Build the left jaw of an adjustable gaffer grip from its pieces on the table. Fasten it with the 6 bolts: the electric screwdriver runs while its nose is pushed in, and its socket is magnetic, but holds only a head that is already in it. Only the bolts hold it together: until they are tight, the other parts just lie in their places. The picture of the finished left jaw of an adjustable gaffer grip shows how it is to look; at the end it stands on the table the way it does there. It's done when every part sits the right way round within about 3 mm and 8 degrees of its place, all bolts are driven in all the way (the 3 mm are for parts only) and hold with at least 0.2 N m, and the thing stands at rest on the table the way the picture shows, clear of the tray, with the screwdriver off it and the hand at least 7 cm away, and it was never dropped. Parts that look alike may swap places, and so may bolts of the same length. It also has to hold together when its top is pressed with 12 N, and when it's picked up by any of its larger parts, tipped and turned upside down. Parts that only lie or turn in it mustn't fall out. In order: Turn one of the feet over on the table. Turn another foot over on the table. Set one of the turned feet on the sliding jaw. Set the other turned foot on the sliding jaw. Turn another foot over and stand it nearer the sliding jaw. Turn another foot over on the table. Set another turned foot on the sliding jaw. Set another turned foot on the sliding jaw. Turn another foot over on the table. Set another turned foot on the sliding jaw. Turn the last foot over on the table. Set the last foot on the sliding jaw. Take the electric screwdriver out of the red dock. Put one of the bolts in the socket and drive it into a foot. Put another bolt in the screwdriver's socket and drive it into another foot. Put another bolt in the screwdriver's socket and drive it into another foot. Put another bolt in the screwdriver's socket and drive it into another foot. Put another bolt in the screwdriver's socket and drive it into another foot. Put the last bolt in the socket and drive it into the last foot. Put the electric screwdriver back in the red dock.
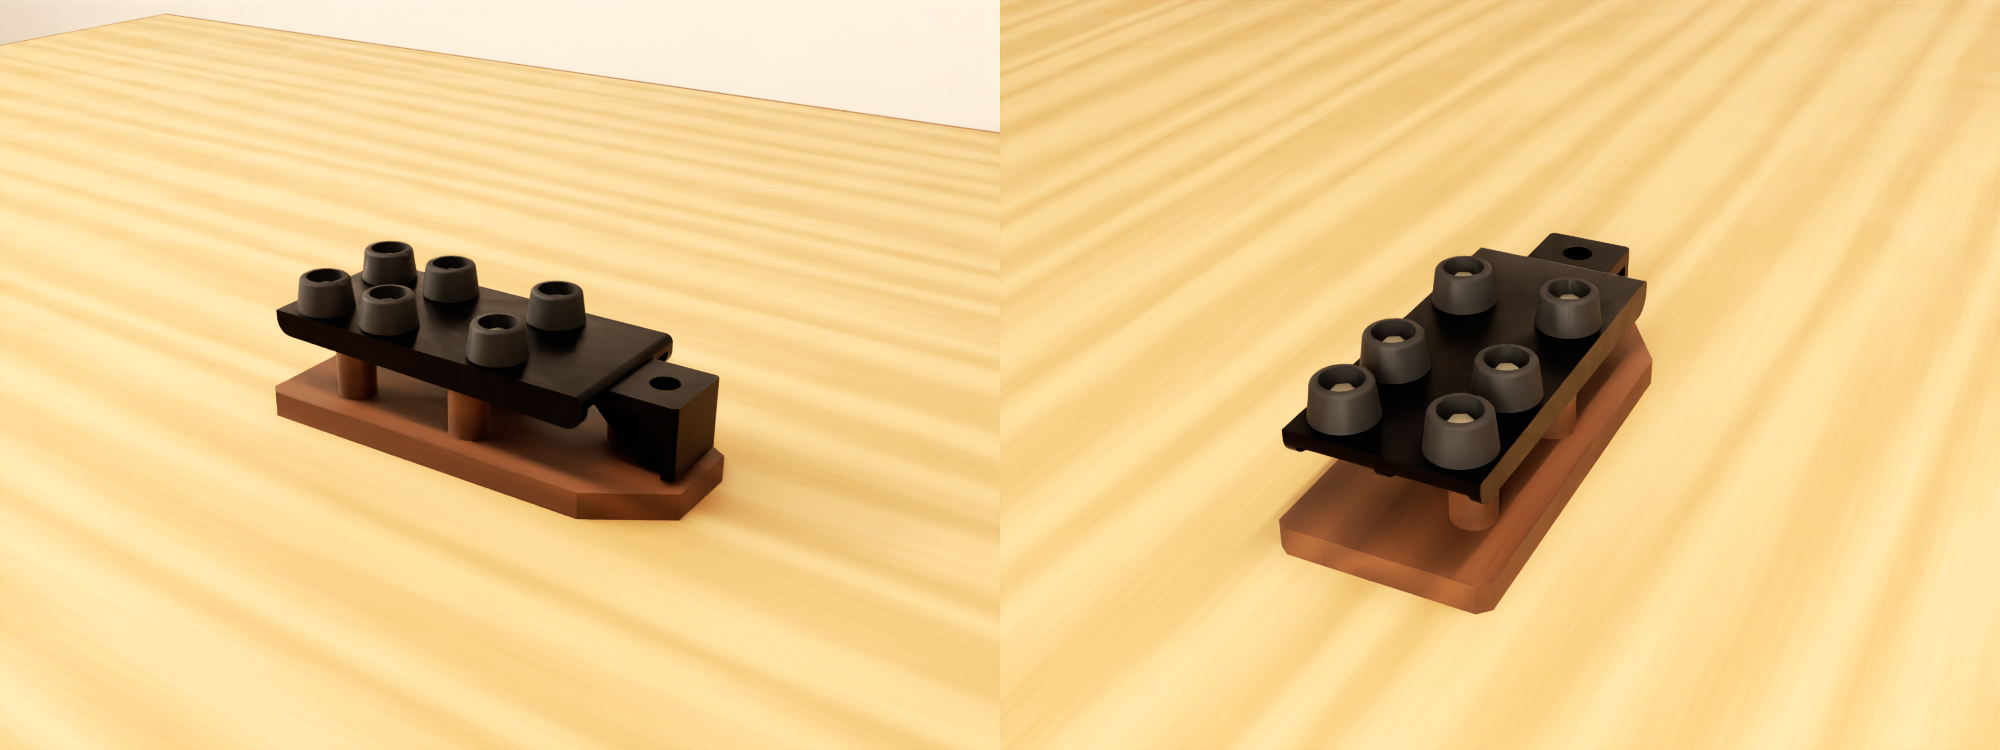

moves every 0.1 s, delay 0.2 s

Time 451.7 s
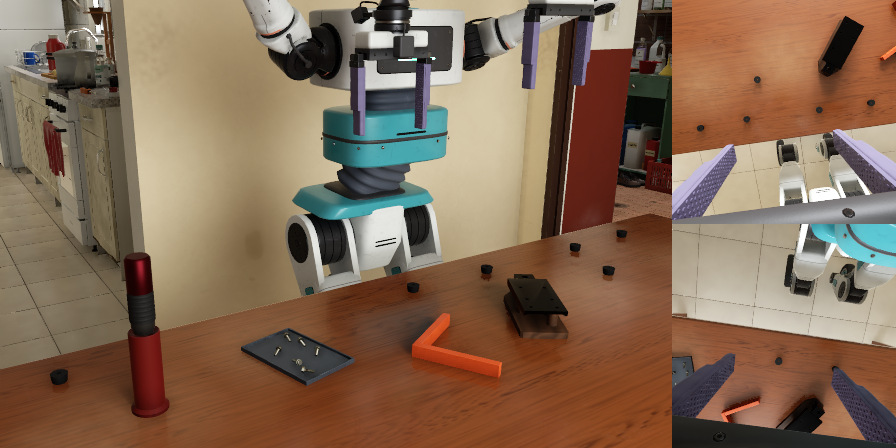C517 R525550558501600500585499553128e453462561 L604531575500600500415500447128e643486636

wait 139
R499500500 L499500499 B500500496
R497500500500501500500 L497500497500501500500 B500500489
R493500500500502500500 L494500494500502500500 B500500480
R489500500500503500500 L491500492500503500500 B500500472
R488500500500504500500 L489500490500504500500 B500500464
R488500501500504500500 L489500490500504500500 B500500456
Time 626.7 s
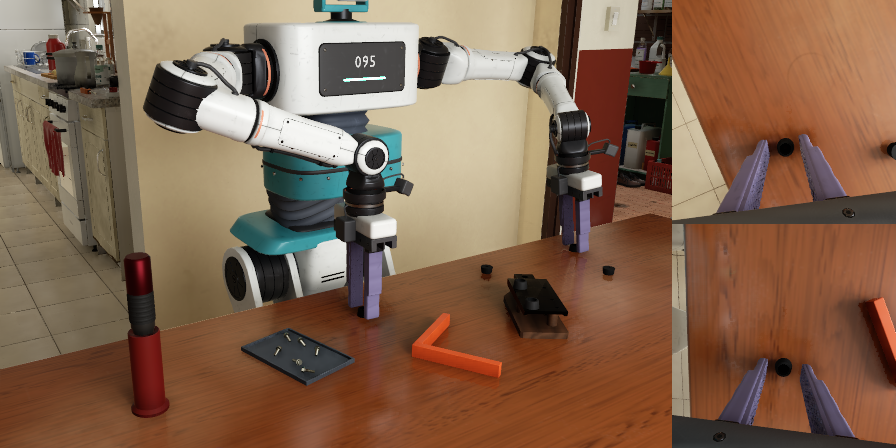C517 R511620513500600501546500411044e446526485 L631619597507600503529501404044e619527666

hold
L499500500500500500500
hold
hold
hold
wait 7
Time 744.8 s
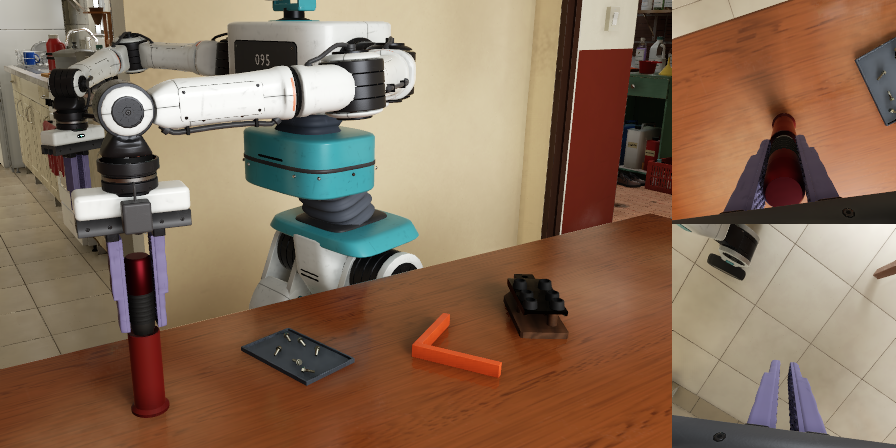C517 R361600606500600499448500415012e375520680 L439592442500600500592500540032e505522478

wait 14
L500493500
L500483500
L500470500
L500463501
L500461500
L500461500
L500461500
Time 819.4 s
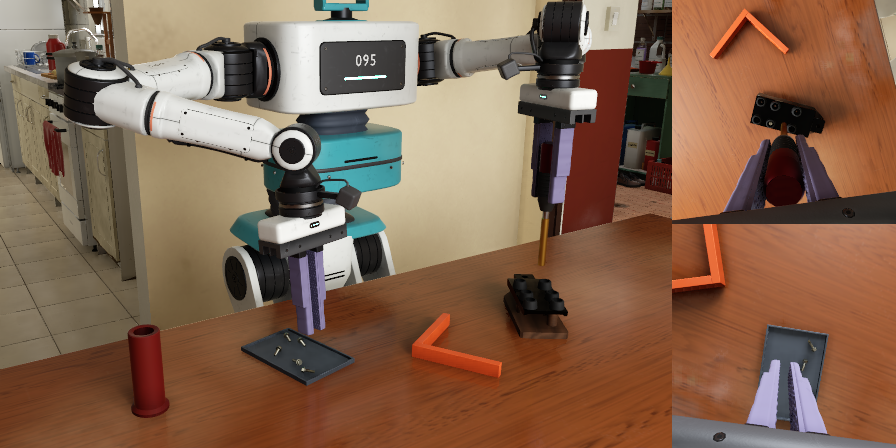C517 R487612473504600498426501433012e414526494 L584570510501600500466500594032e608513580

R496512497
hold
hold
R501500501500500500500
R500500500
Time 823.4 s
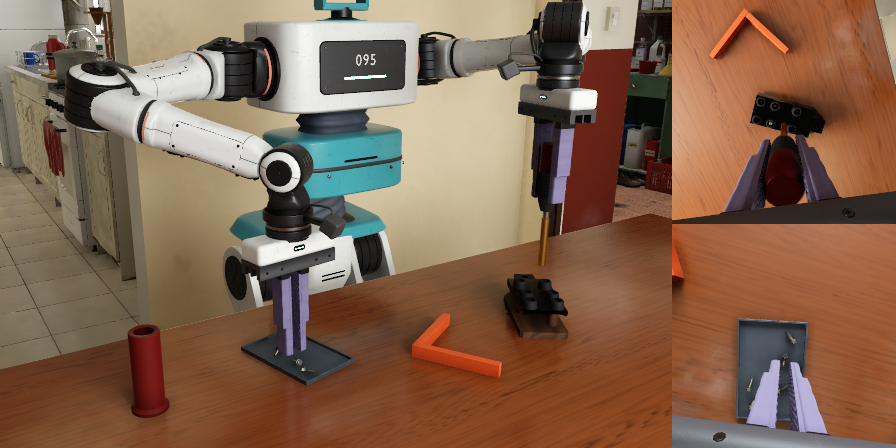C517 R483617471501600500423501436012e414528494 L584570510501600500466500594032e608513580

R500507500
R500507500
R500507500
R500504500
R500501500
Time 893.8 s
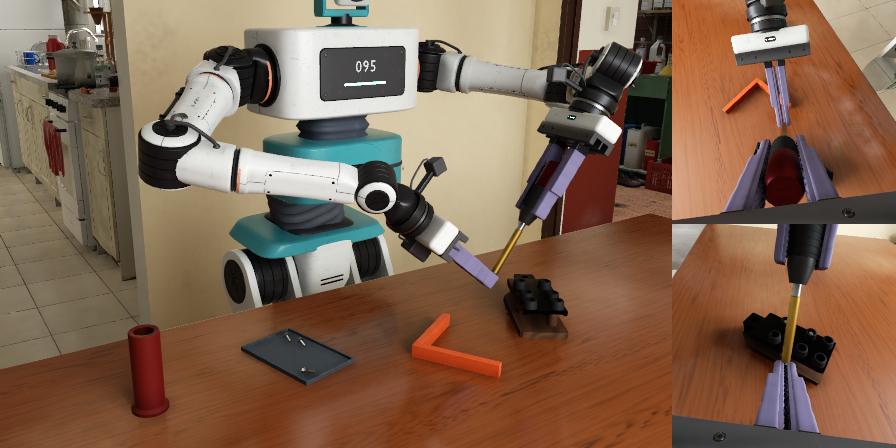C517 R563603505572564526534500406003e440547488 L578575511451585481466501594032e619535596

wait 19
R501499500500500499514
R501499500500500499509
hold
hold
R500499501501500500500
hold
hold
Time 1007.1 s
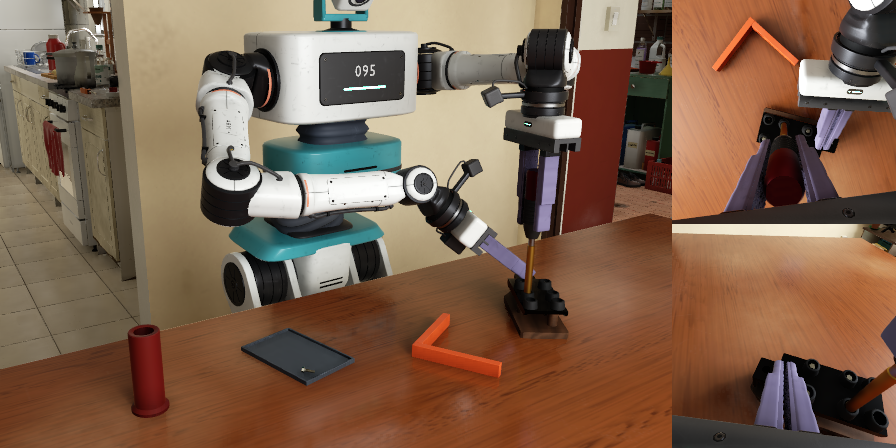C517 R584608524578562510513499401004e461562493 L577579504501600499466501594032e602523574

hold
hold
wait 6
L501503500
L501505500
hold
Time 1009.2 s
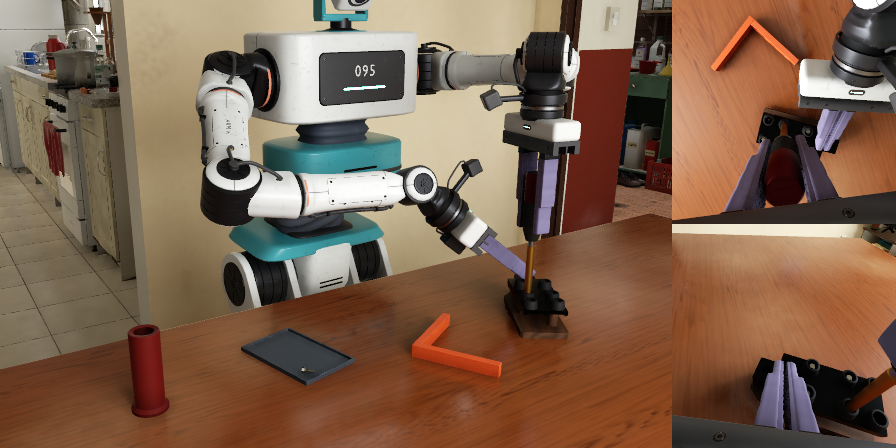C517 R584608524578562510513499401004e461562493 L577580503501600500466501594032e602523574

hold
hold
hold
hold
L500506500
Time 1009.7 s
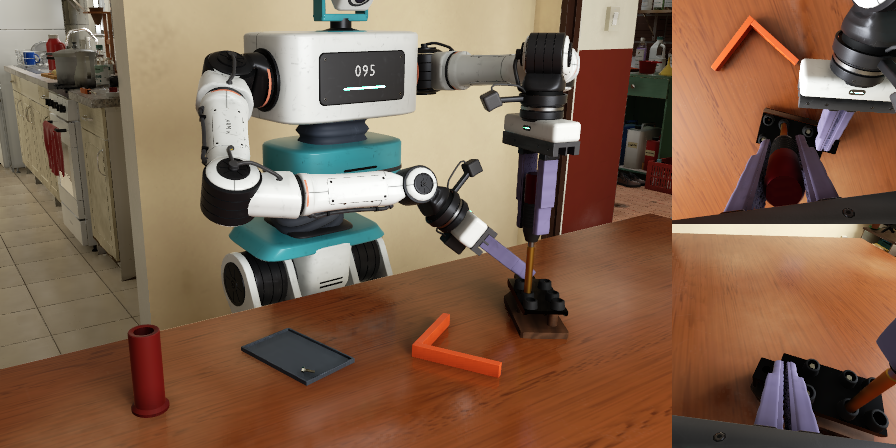C517 R584608524578562510513499401004e461562493 L577581504501600499466501594032e602523574

hold
hold
hold
hold
L501506499
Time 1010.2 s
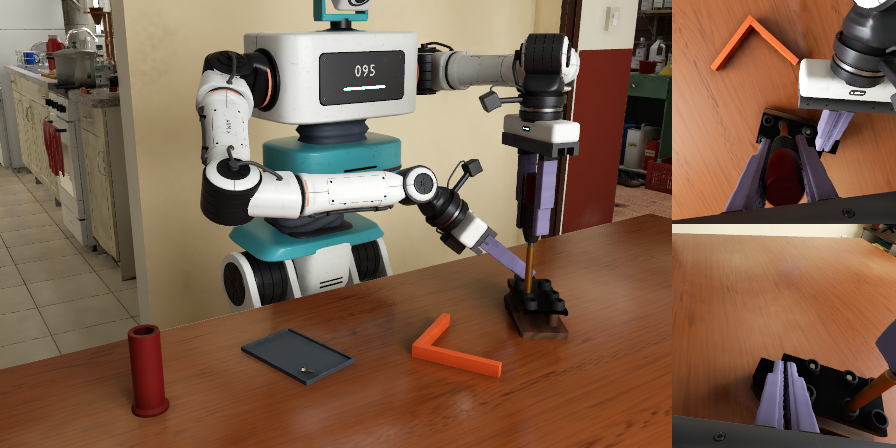C517 R584608524578562510513499401004e461562493 L577581504501600499466501594032e602523574

hold
hold
hold
hold
hold
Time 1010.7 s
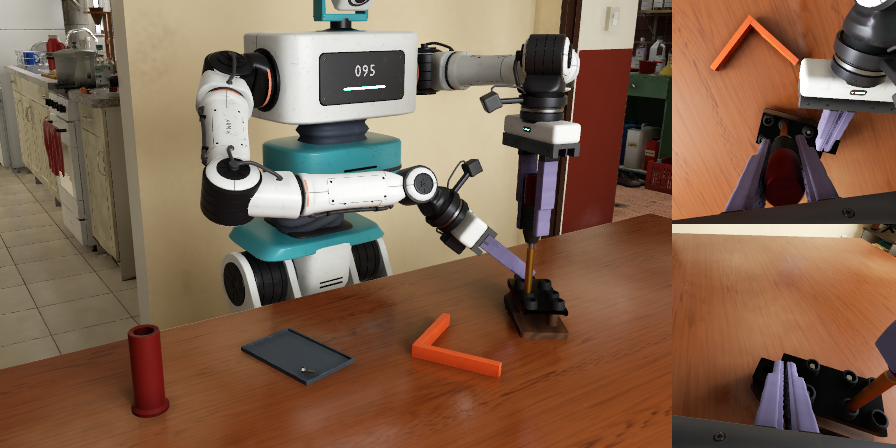C517 R584608524578562510513499401004e461562493 L577581503501600500466501594032e602523574

hold
hold
L501506500
hold
hold
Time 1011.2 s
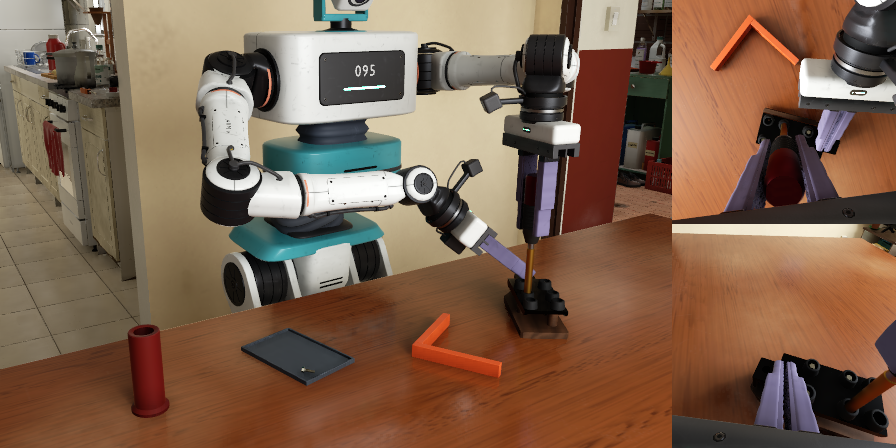C517 R584608524578562510513499401004e461562493 L577581503501600500466501594032e602524574

hold
hold
L500505500
L500506500
hold
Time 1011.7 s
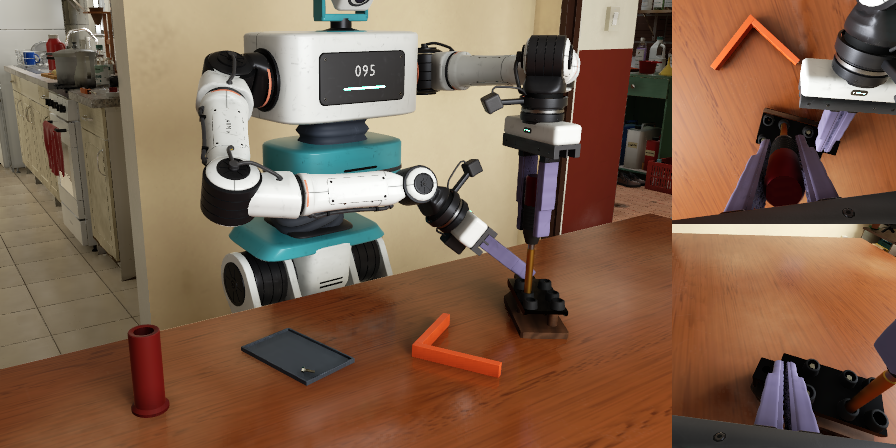C517 R584608524578562510513499401004e461562493 L577581504501600499466501594032e602524574

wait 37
L501501500
L501494500501500500500
L501486500
L502477502
L506474506
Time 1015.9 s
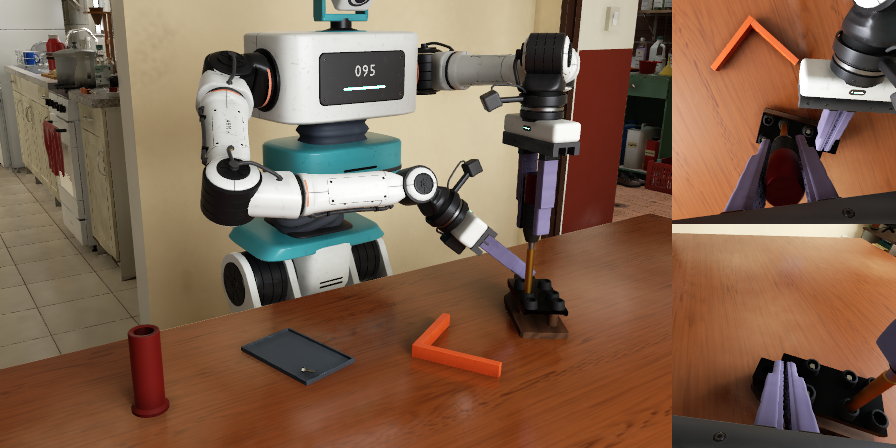C517 R585608524578562510513500401004e461562493 L577580503501600500466501594032e602522574

L513481511
R497506500 L516488514
R496498500 L514492513
R492491498 L510495509
R485485497 L505497504
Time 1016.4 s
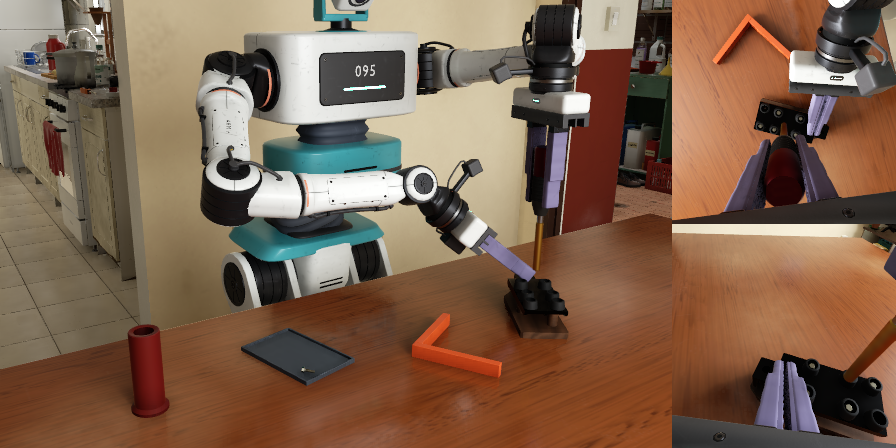C517 R584608524577563510513500401004e460561493 L583570509501600500466500594032e606518579

R473486495
R461489493500503501500
R455493489500509505509e464492497
R456498484500519510500
R461500479501528513500
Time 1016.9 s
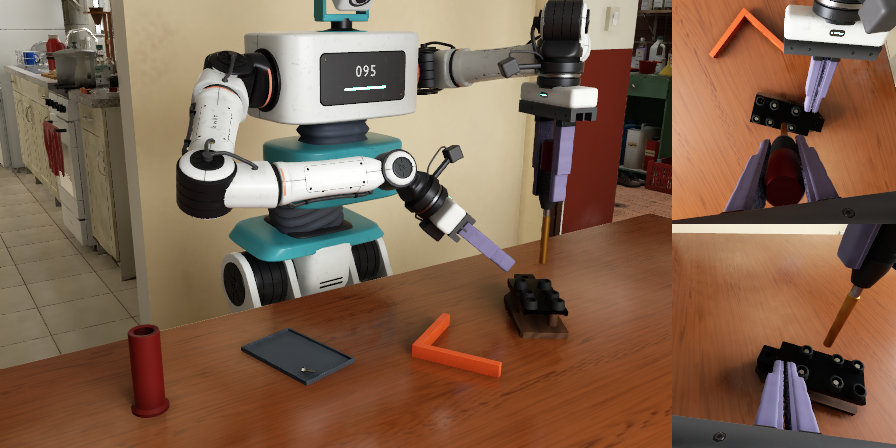C517 R569602521576565507509500400004e446557491 L584569510501600500466500594032e607518580

R467502478502532514500e513500499 L500500500
R472503478504533515500
R474504479506533515500
R474504479507534514500
R474504479508534513500
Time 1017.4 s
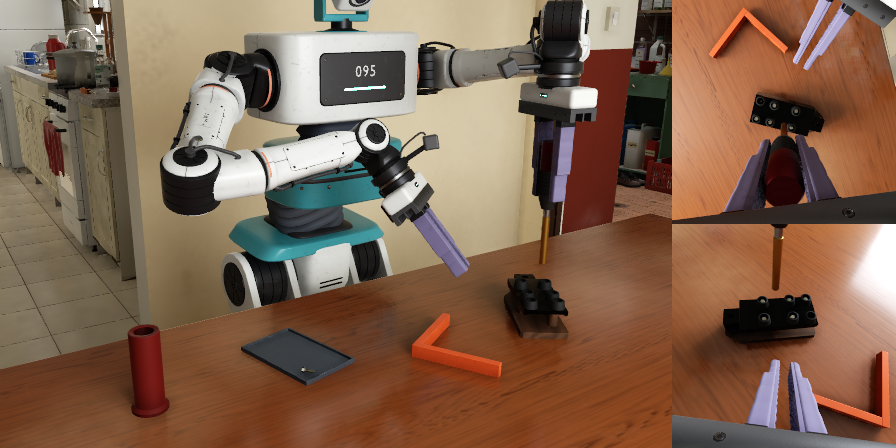C517 R550602510552582476457501410013e451557490 L584569510501600500466500594032e607518580

R474504479510533511500
R474504479512533510500e507497500
R474505479513533509500e501488495
R474504480514533507500e493479492
R473503479514533504500
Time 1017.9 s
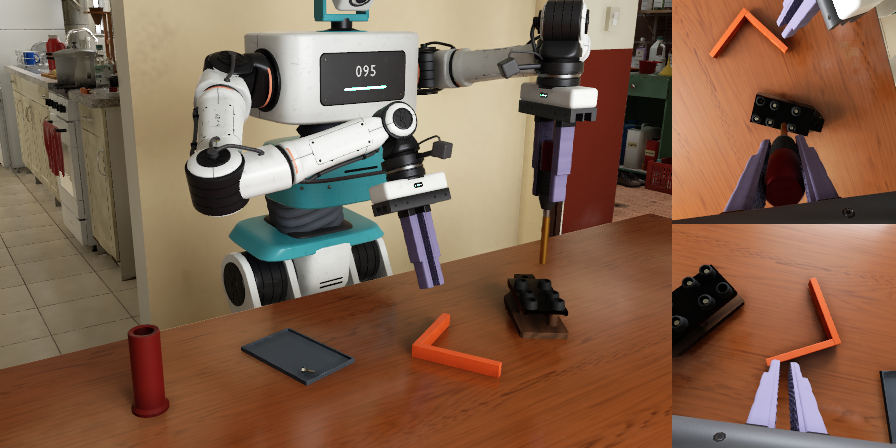C517 R535604499516595473412501453013e457555490 L584569510501600500466500594032e607518580

R473503479513533502500
R472504479512533501500
R472504478510534500500e474499500
R472504477507535499500
R471504477504535499500
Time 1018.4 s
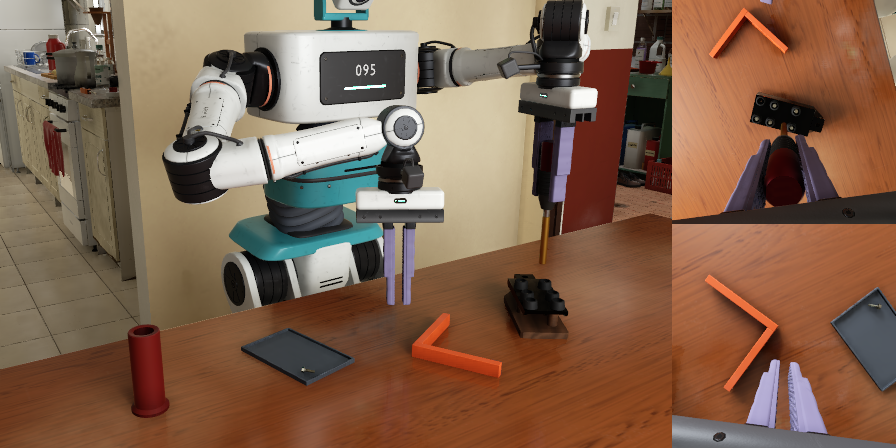C517 R520606487500600494401501515013e445552489 L584569510501600500466500594032e607518580

R470504477502535499500
R470503477500536499500
R470504478500536500500
R471505478500536500500
R472506477500535500500
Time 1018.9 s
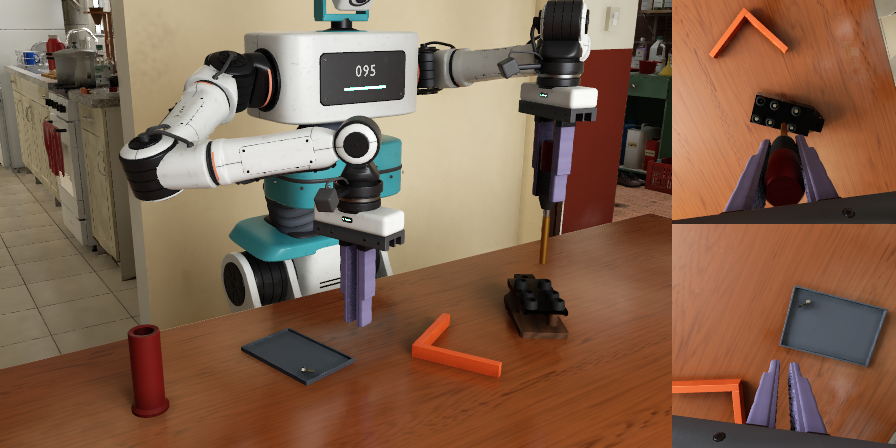C517 R504608475501600500433500574013e430551491 L584569510501600500466500594032e607518580

R472508478500534501500
R478511483500527501500
R488515491499514500500
R496513496499505500500
hold
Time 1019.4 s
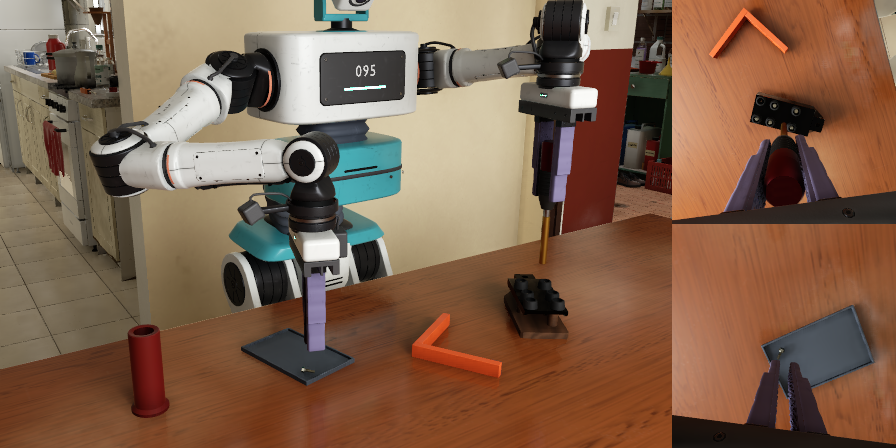C517 R490613464500600501485499599013e421552495 L584569510501600500466500594032e607518580

R501501500
hold
hold
hold
hold
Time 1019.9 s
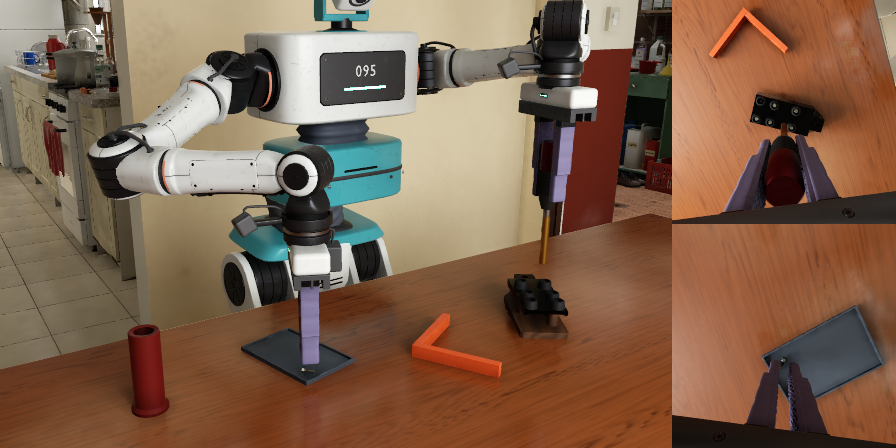C517 R490616464500600500487500599013e421552495 L584569510501600500466500594032e607518580

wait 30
R498503500500499500500
R496507500500496500500
R496508500500496500500
R498507500500498500500
R500507500
R500507500
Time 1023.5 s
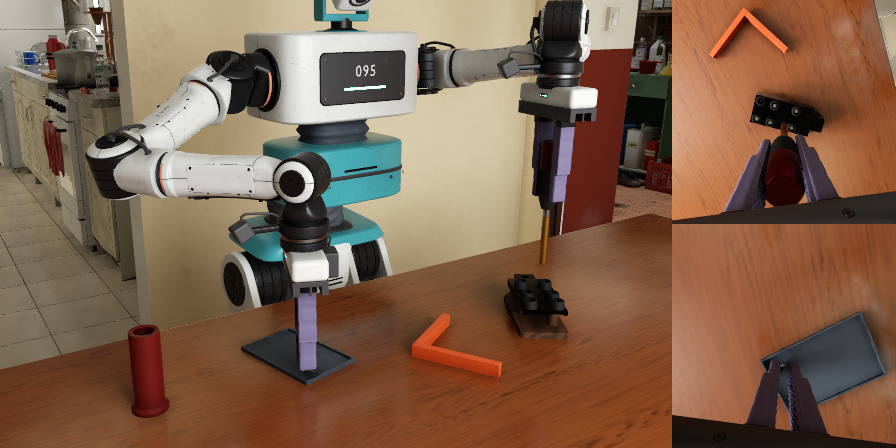C517 R489619464500600500483500599013e420553495 L584569510501600500466500594032e607518580

R500504500
hold
R500500500500500500488
hold
hold
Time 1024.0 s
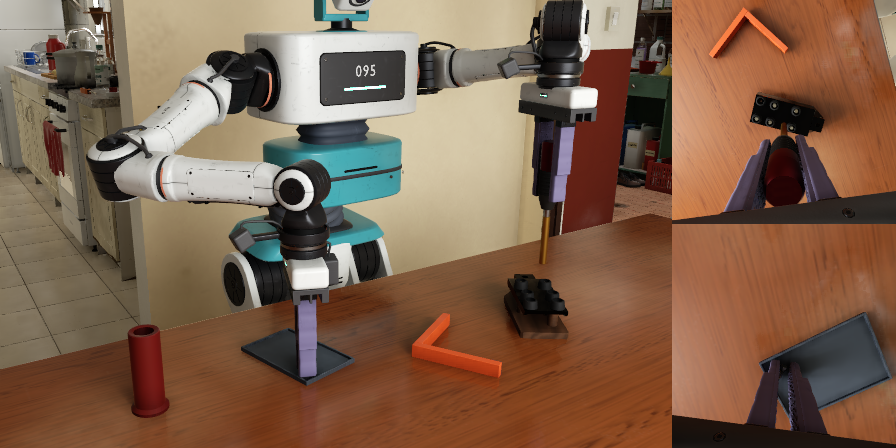C517 R489621464500600500483500599013e420553496 L584569510501600500466500594032e607518580

hold
hold
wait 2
R499500502
R497501506
R495501507
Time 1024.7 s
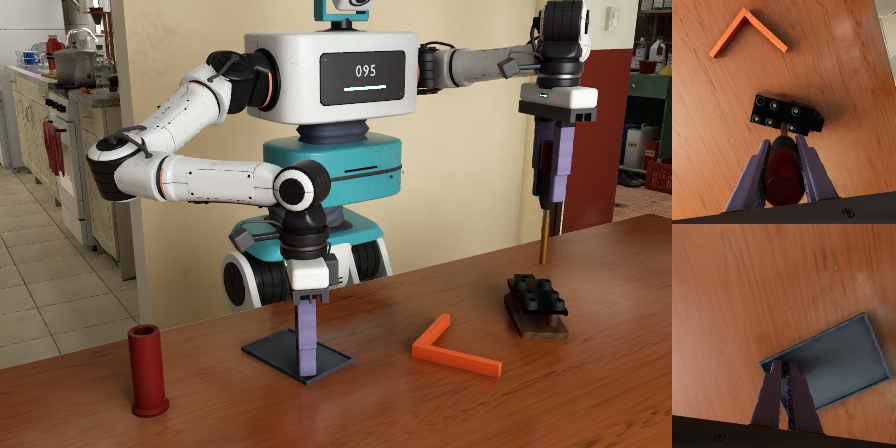C517 R489621464500600500483500598008e420553496 L584569510501600500466500594032e607518580

R495501507500500500515
R496501505500500500507
hold
R500500501
hold
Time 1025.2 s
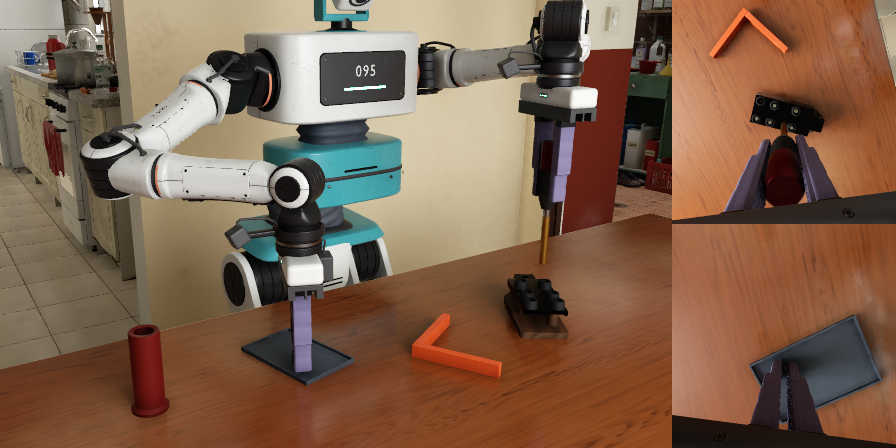C517 R487621467500600500483500599021e417553497 L584569510501600500466500594032e607518580

R503499501
R506500501
R506501501
R505501501
R504501500
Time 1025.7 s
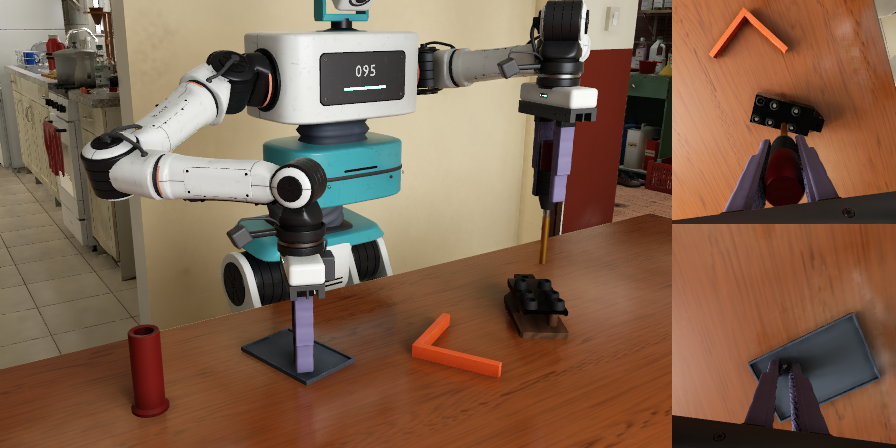C517 R488621467501600500483500599015e419553496 L584569510501600500466500594032e607518580

R502501500
hold
R501501500500500500485
hold
hold
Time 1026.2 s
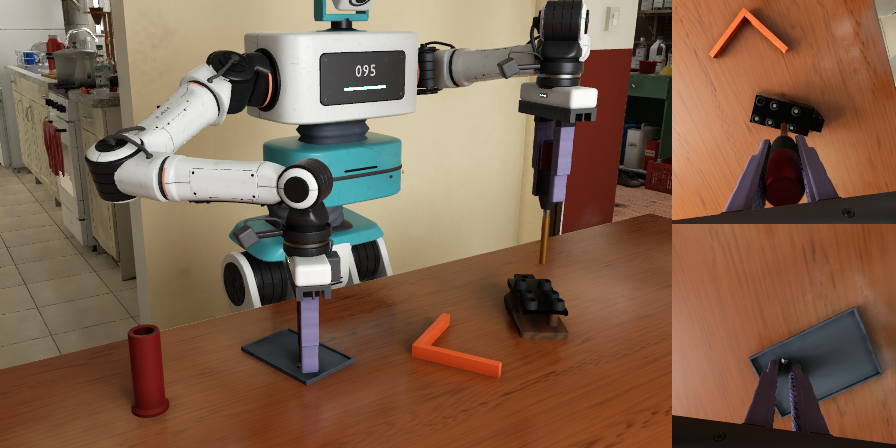C517 R489621468500600500483500599015e420554496 L584569510501600500466500594032e607518580

R501501500500500499500
R500501500
hold
hold
hold
hold
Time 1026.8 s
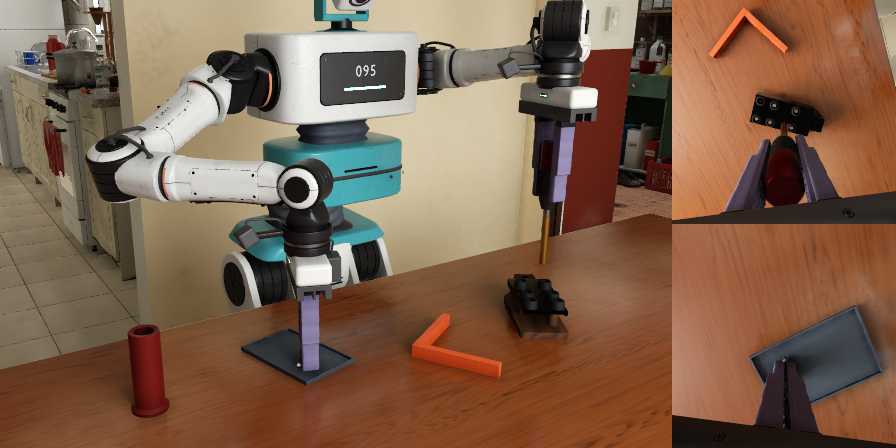C517 R490621467501600500483500599003e420554496 L584569510501600500466500594032e607518580

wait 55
R500496501
R500487501500499500500
R505478504500492500500
R513475510501481500500
R519479515501472500500
R521487518500467500500
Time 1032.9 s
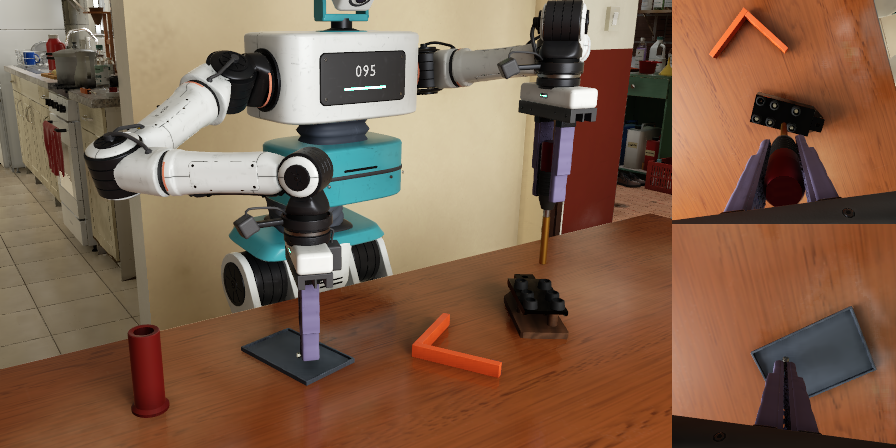C517 R491614469501600500474500597003e421552495 L584569510501600500466500594032e607518580

R521493519500465500500
R522495518500465500500
R522495518500465500500
R521494517500465500500 L500499500500500501500
R520494516499465500500e517496494
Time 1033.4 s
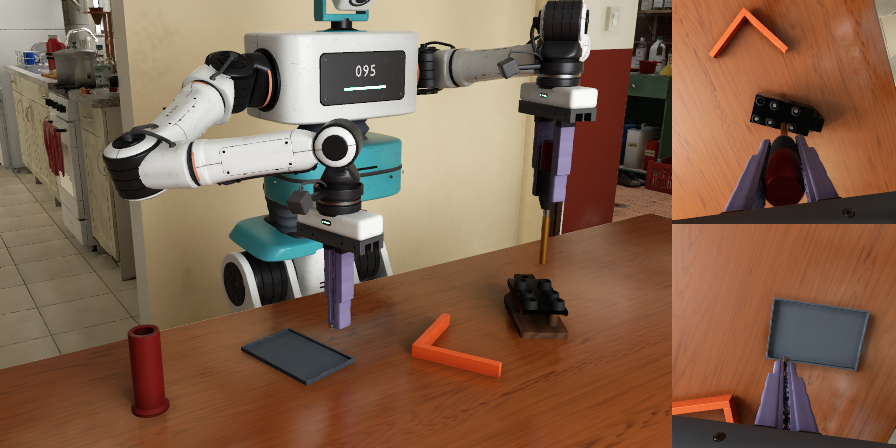C517 R503608478500600500421500562003e431552491 L584569510501600500466500594032e607518580

R519495514498465500500
R519495513496466500500
R519495513494466500500
R519496512491466499500
R519497510489467497500
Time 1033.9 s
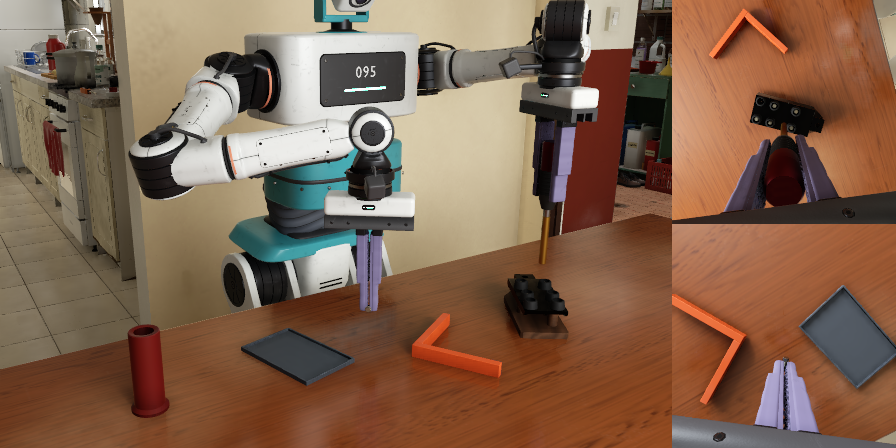C517 R514605486500600495400500500003e441551489 L584569510500600500466500594032e607518580

R519497510488468495500
R518497509487468493500
R519497508488468491500 L499499501499500503500
R520497508489468490500 L498498501497500508500
R521497508491468489500 L497499502494500515500
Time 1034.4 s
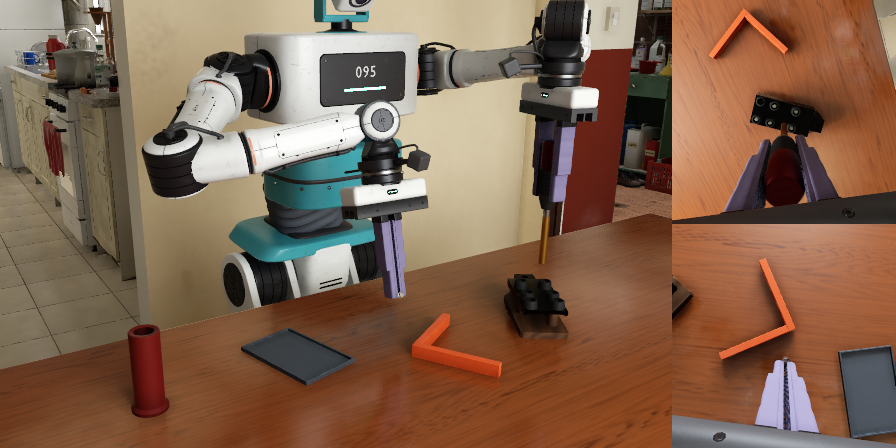C517 R524604492517596477420500440003e440550489 L584569510500600500466500594032e608518580

R522497508492468488500 L495500502492500521500
R523496508494468486500e473496506 L494502502492500523500
R523496508495468485500 L494503502492500523500
R524497508497468485500 L494504502493500520500
R524498508499468485500 L496504501495500514500
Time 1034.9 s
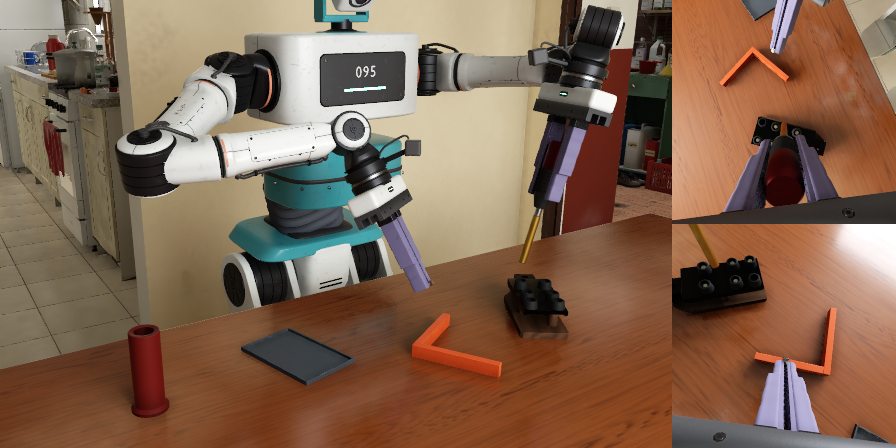C517 R537602496551584483469500405003e428549491 L582570511467594488466500594032e617529592

R527498509501469486500 L497502500497500508500
R531499511502472487500 L499500500
R534501512502479489500
R532504512501486492500
R526505510500493496500
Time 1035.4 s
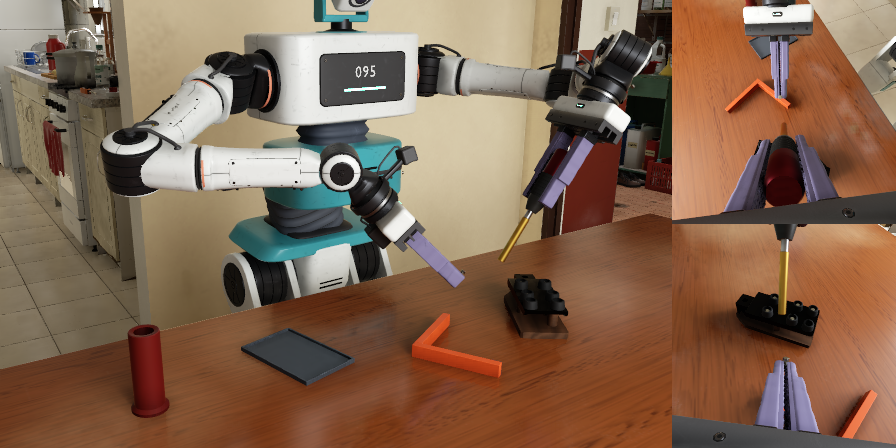C517 R552601501571568518524500403003e430553492 L580571512450585482466500594032e619534596

R519504507
R512503504
R505501502500500500500
hold
hold
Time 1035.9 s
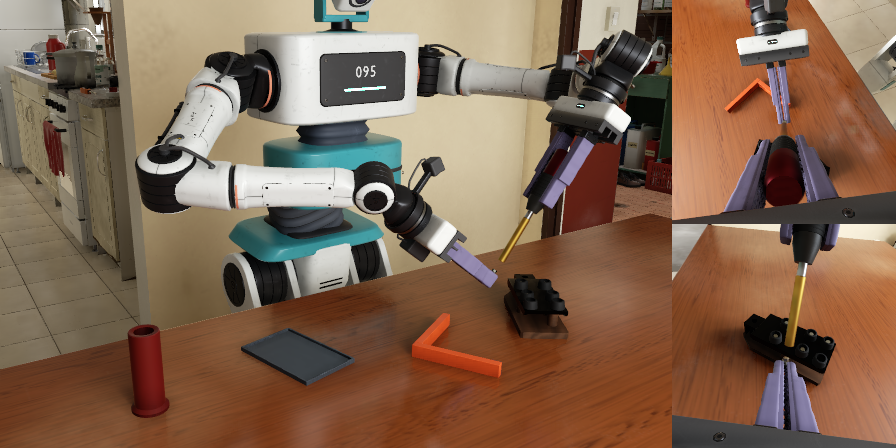C517 R564603505573564525533499406003e439557491 L581571512450585482466500594032e619534596

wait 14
L500500500
L498502500
L497504500
L497505500
L498505501
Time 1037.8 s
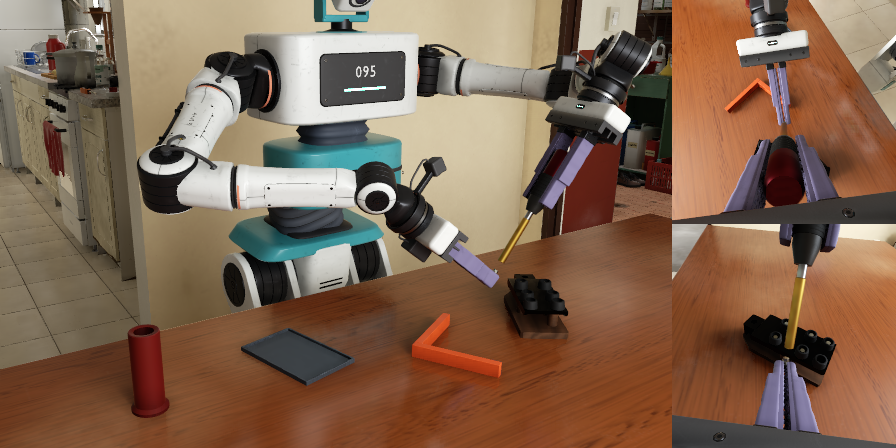C517 R564603505573564526533500406003e439556491 L580572512450585482466500594032e619535596

hold
hold
hold
hold
hold
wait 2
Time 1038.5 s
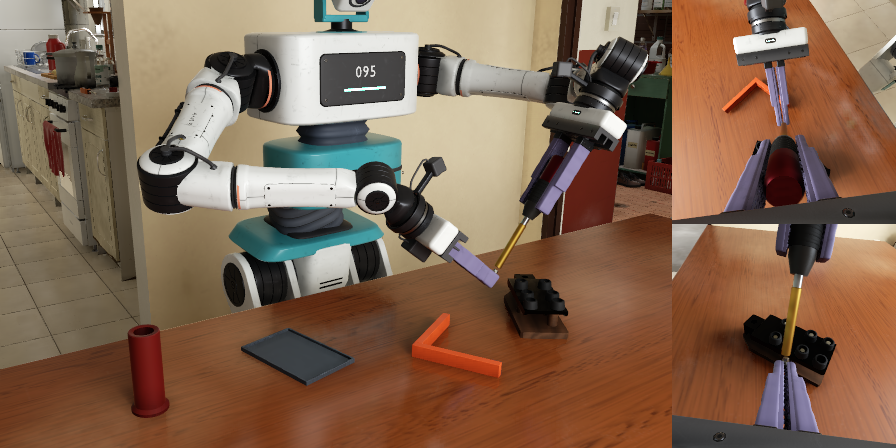C517 R564603505573564526533500406003e439556491 L579574512450585482466500594032e619536596

hold
L500500499
hold
L499501500
L498500501
L498500500
L499499499
L500500498
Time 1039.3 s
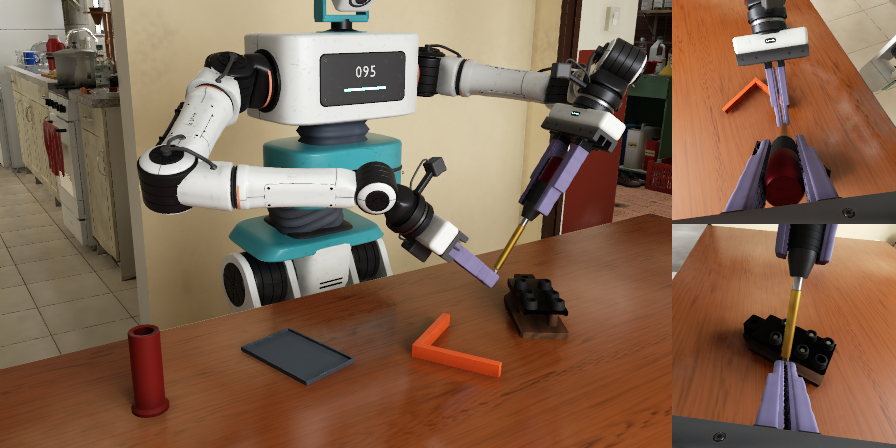C517 R564603505573564526533500406003e439556491 L579574512450585482466500594032e619536596

L502500498
L502501499
L501501501
L500501502
L500500502
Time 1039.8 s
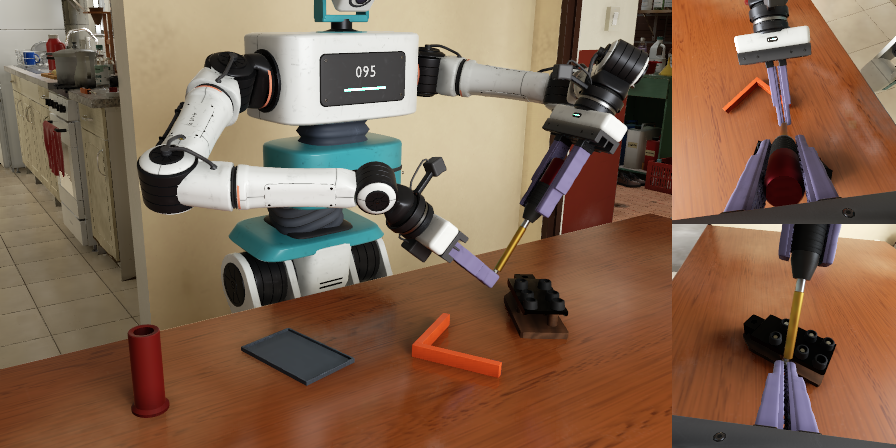C517 R564603505573564526533500406003e439556491 L579575511450585482466500594032e618536595

L499499502
L498499501
L498499499
L498499498
R500499500 L499500498
